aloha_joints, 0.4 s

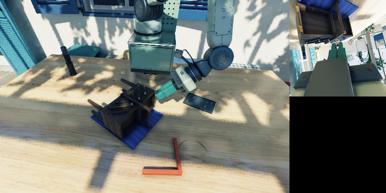R joints -41 49 -7 108 -53 59 -24, 425 67 172, 22 -76 -61, 97 23 6, 6. Camera 816 61 502, -74 -9 -66, -14 99 1
[-0.713, 0.861, -0.127, 1.883, -0.919, 1.033, -0.414, 0.06]

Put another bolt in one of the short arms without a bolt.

[-0.599, 1.097, -0.235, 1.576, -0.826, 1.331, -0.502, 0.00]
